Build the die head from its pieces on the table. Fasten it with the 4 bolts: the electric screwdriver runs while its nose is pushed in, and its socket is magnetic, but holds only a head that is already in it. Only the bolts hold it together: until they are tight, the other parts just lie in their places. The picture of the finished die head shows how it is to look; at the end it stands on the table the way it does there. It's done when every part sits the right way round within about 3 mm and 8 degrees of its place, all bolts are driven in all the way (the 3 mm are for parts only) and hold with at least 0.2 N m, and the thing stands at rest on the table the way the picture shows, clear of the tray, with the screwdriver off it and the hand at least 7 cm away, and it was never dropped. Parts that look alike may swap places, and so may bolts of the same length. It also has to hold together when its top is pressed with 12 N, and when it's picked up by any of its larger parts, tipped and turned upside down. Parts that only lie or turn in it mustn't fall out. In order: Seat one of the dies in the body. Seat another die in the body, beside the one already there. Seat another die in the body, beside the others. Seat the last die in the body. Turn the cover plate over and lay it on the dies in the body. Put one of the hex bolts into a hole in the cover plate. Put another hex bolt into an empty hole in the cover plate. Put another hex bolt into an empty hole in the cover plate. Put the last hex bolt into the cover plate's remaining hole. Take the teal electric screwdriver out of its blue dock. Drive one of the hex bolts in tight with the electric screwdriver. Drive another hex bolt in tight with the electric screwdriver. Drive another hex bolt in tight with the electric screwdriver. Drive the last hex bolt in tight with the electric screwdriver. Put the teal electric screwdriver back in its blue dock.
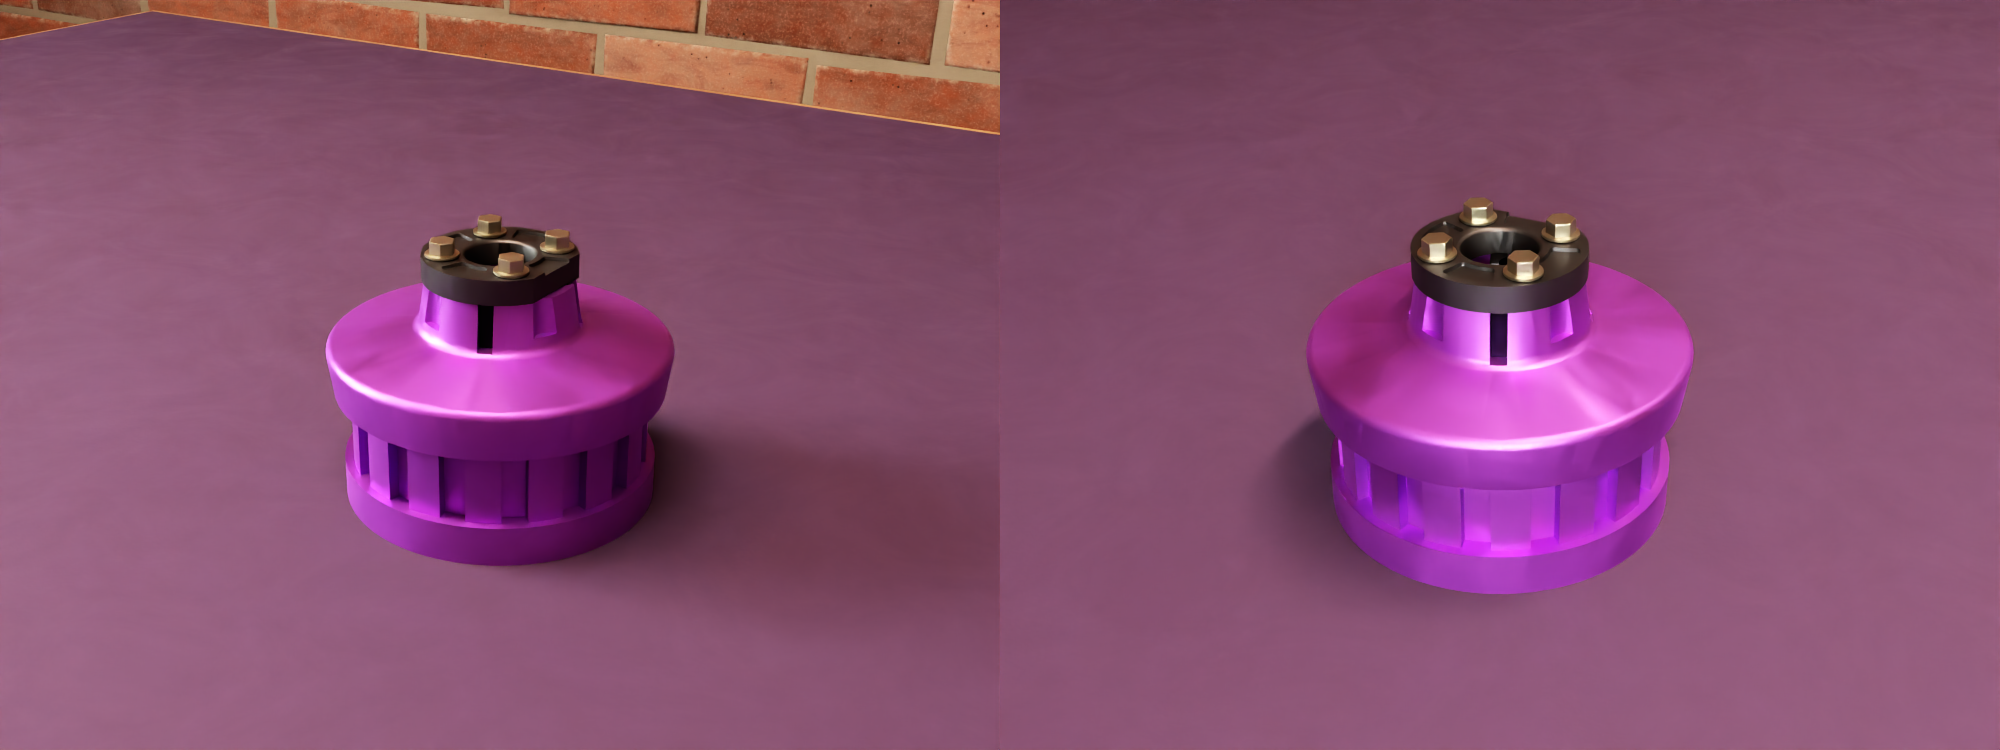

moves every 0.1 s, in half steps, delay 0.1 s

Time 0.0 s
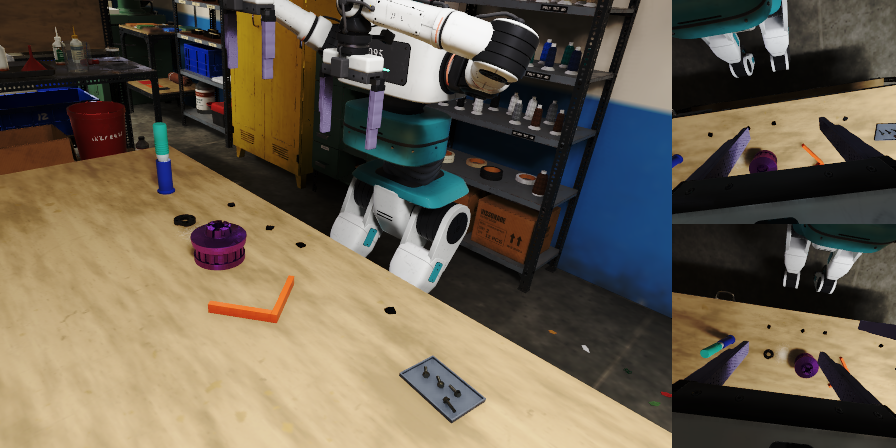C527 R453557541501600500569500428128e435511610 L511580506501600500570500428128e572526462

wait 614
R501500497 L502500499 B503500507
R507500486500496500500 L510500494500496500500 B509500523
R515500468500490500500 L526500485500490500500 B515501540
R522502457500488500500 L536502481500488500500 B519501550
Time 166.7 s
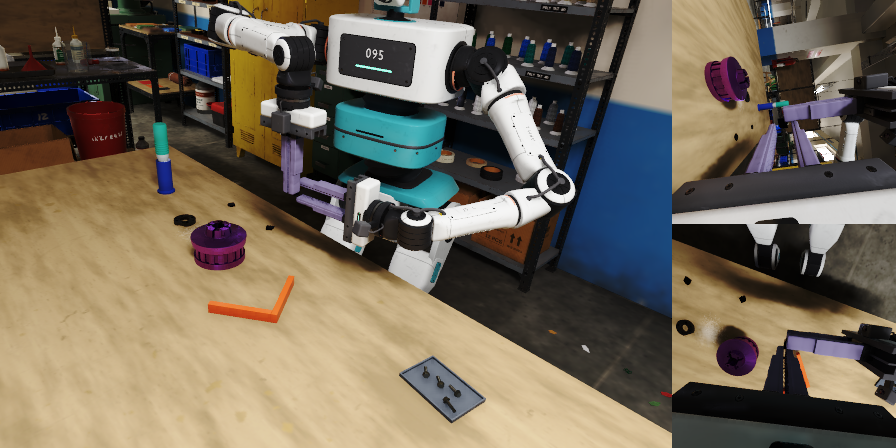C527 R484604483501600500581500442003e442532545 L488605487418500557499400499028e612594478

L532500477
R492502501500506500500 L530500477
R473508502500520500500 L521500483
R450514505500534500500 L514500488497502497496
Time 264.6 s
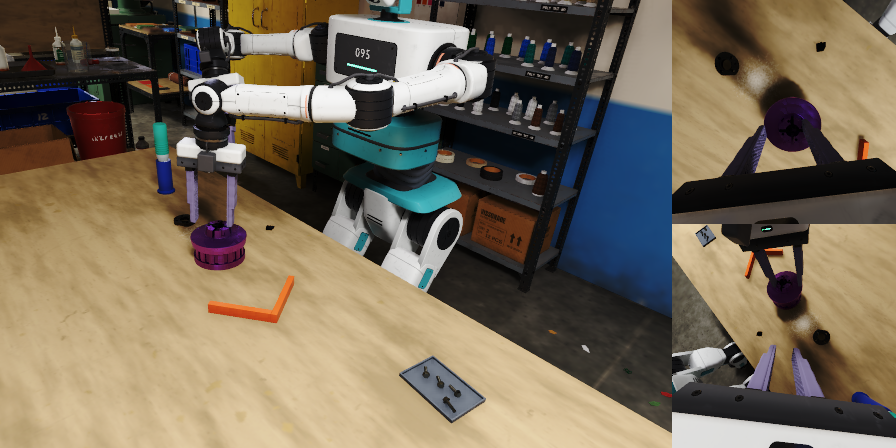C527 R438604540517589457403523509030e424555643 L440625488495600501600505495066e518554476

L494500502
R504502499501496502500 L496502501
R513510495502484506500
R523520488504470509505
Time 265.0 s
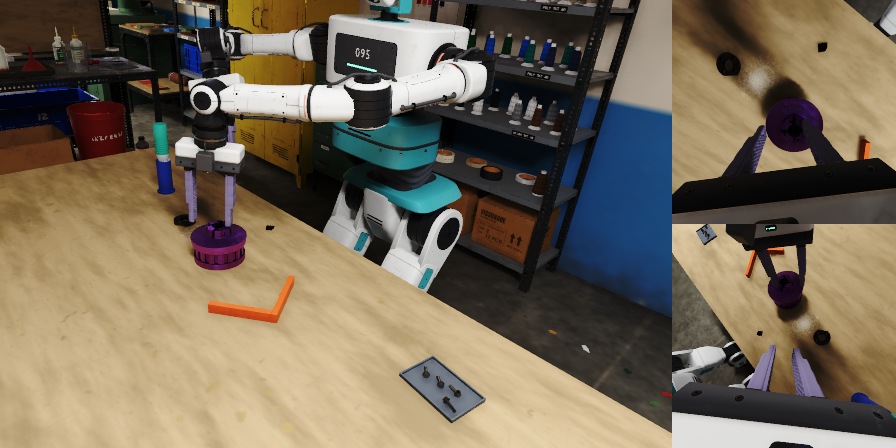C527 R439605539517589459402520504030e423555641 L439625488495600501600505495067e518554476

R534528482505456513500 L500500500
R540534477507448517503 L502498499
R542538477507442519500 L506494498
R544538476507440519500 L508492499
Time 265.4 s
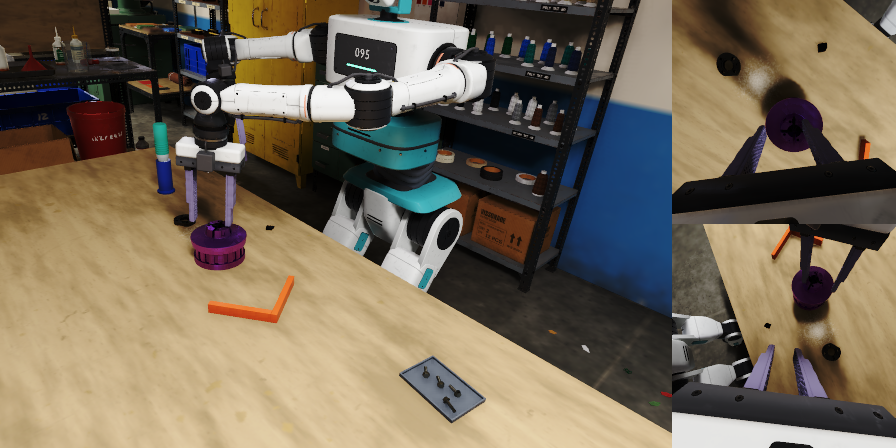C527 R448612535520593471406510466035e420559627 L440625488495600501600505495066e519554475

R544536476507440519500 L512490497
R542536475507440519500e498504419 L519488493500500500497
R540536477507440519500 L528488484500500500507
R541536479507438519500 L538488476499500498490
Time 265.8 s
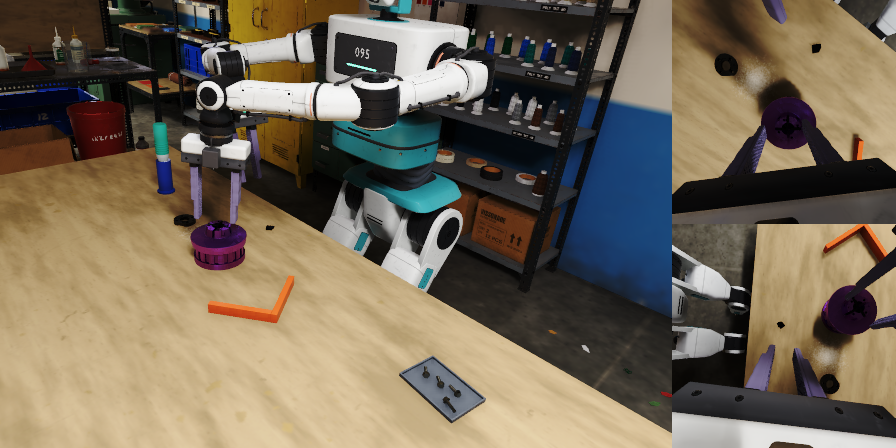C527 R457620530517597485431501427033e420561609 L444622486494600501600506495064e523552470

R543538478507438519500 L550484465501500497495
R542538475506440519506 L564478455501500497490
R541536473506442519500 L573476451
R537536474505446517500 L577476450501500497484
